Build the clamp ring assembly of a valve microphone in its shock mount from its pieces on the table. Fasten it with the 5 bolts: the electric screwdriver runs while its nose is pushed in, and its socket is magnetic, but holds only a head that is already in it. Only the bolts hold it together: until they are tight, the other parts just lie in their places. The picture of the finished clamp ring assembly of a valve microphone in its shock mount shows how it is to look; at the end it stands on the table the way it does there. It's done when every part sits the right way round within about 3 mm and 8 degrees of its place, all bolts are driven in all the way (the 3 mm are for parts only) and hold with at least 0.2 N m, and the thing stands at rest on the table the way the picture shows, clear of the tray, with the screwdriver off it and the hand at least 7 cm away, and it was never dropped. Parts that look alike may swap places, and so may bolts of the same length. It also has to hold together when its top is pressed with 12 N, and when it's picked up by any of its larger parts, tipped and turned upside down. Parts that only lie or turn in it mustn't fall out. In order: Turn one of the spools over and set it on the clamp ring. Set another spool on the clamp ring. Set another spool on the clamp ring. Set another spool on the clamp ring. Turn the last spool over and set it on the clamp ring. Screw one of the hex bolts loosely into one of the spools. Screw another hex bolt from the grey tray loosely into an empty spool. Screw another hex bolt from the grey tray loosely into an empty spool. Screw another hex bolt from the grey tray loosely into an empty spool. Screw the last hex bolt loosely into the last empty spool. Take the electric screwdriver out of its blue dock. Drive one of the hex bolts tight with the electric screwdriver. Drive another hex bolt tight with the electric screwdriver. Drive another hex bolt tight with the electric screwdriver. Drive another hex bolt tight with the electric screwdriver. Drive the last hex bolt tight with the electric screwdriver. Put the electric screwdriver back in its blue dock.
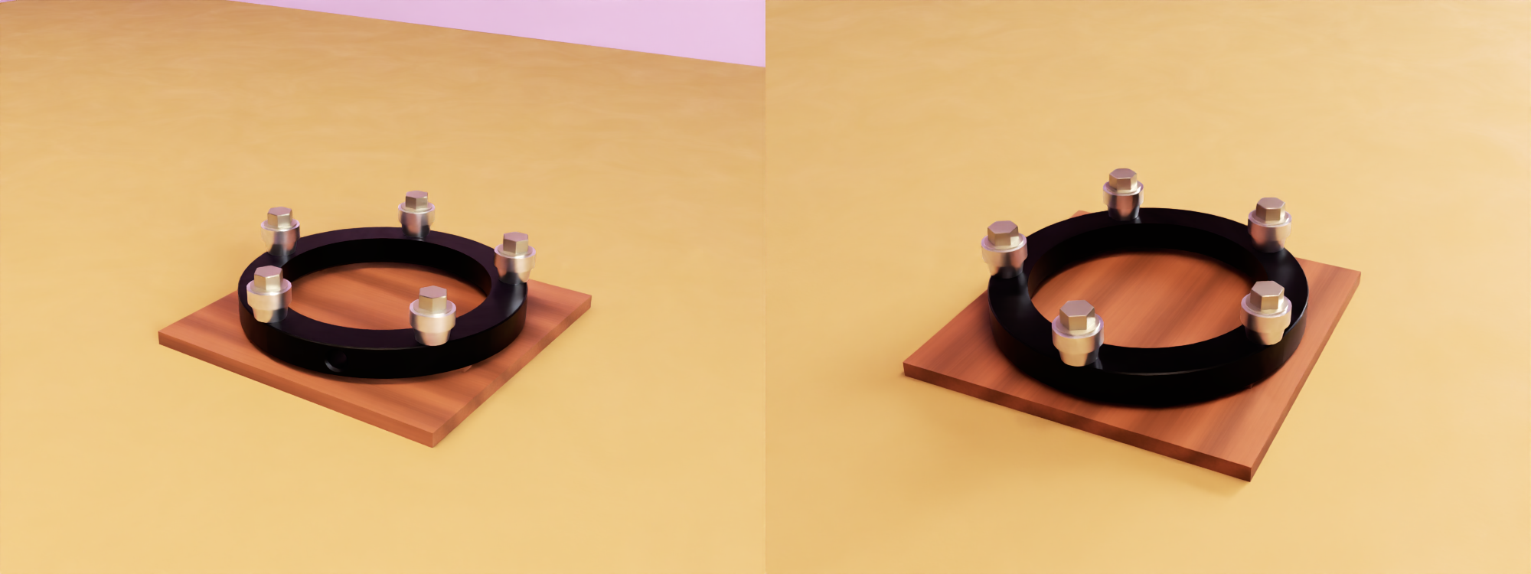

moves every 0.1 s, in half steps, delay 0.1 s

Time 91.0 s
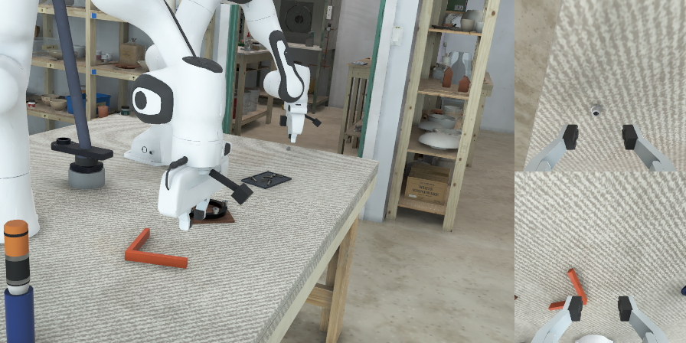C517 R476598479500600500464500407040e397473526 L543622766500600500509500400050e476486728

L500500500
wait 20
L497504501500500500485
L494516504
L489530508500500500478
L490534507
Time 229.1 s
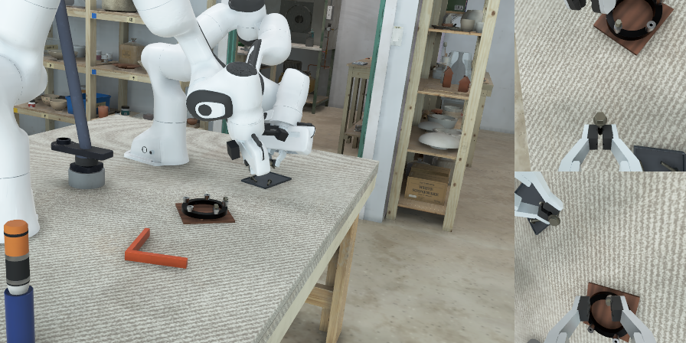C517 R503601589516591539547528416023e416483532 L518606614480584450415511552005e493509735

R532476511511438459500 L489486433487474523500
R534478512510440456503 L493492455492484516500
R532482517510446456500 L499496479
R528492515509458462500
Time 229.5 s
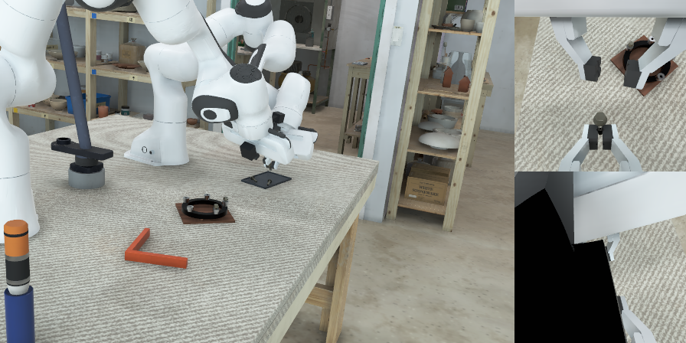C517 R510595591522581554585512449023e421489518 L516603601476577440407499537005e500514729

R519508520507474477500 L500500500498500499500
R511520519
R504516515
hold
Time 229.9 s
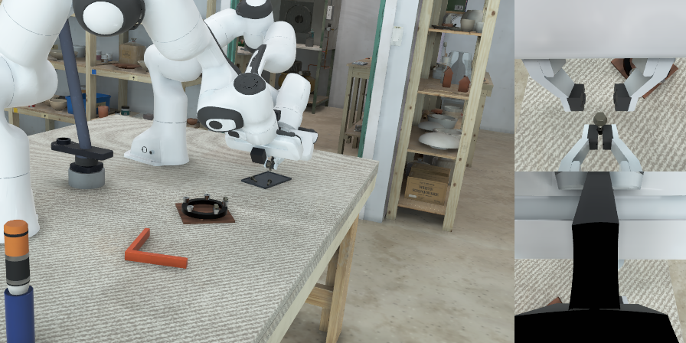C517 R514597595523576561593500464026e426497510 L516603601476576440407500537005e500514729

hold
L500500500
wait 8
R499502502498500499494
R501508507
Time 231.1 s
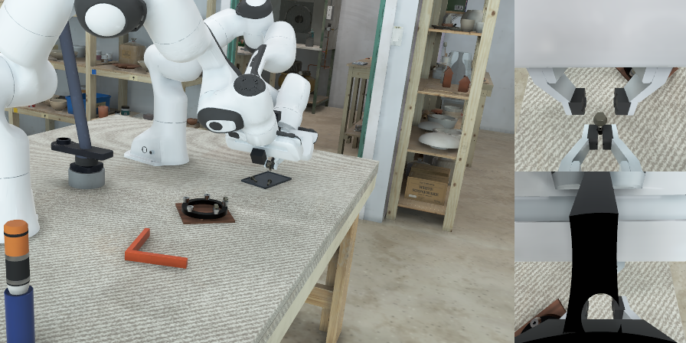C517 R514597596524576561593501463026e427498511 L516603601476576440407500537005e500514729

R503512512
R504514511
R503510508
R502506505
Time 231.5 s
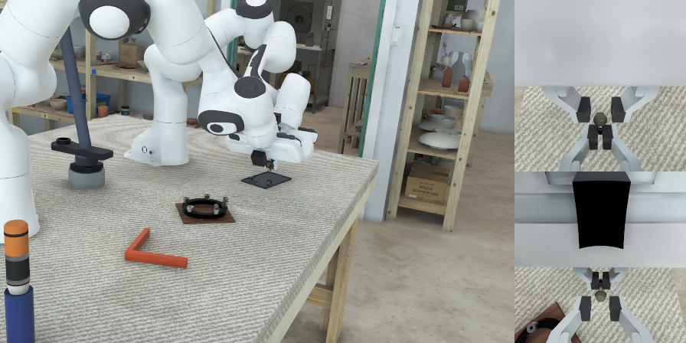C517 R514599597524576560593500463020e429499512 L516603601476576440407500537005e500514728

hold
hold
R501500498500500500488
hold
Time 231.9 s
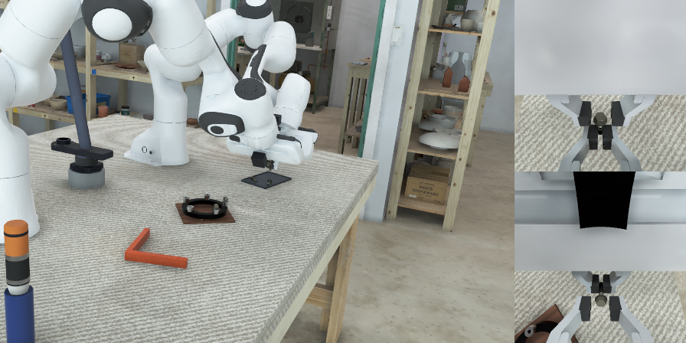C517 R514600598524576560593500463020e429499513 L516603601476576440407500537005e500514729

R500500500
hold
hold
R500500500500500500497
R500500500500500500497
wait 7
R499500502500500500495 L500500500500500500519
hold
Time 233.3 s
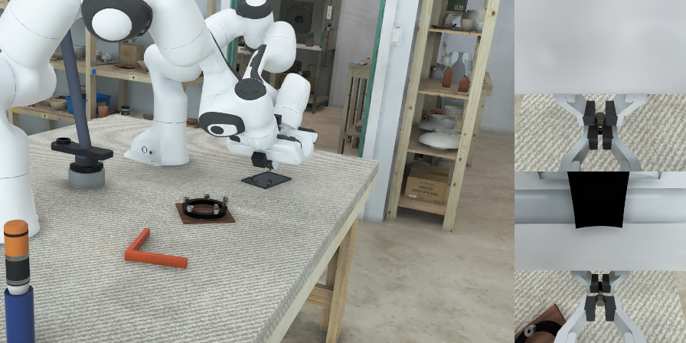C517 R514600598524576560593500463011e429499513 L516603601476576440407500537005e500514729

hold
hold
R499502497497500501500 L502494505
R499502493494500504500 L507482514
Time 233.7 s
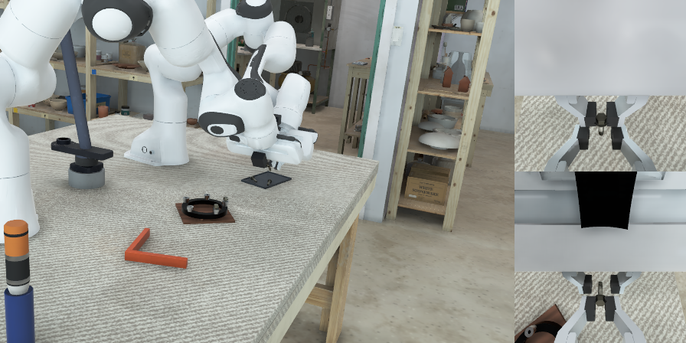C517 R514600598524576560593500463010e429499513 L516603601476576440407500537024e500514729

R496504489486500507500 L511470523505500498500
R492504483476500509500 L512462530513500495500
R492504479471500511500 L513460533521500492500e462446506
R491504476468500512500 L512466530527500490500
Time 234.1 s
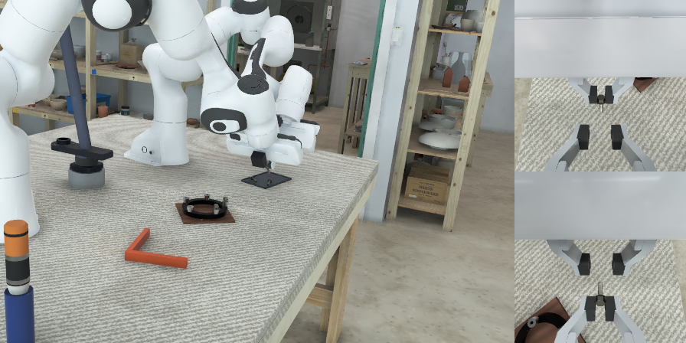C517 R513601596520583553593501463010e427495519 L517598605478579443407500537024e496510732

R491506476465500513500 L509474524525500490500
R490502478468500512500 L505480518517500492500
R493502481473500510500 L504488511511500496500
R493502486480500506500
